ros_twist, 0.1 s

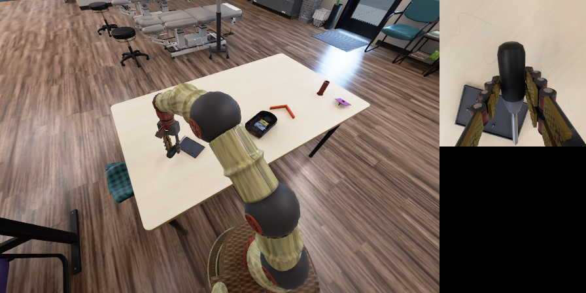R 577 363 83, -15 6 -99, 37 93 0, 36. Base. Camera 51 186 793, 58 -8 -81, -13 -99 0

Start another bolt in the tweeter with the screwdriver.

twist: {linear: {x: 0.024, y: -0.053, z: 0.019}, angular: {x: -0.10, y: -0.07, z: 0.17}}
gripper: {position: 0.000}
cmd_vel: {linear: {x: 0.000, y: 0.000}, angular: {z: 0.00}}
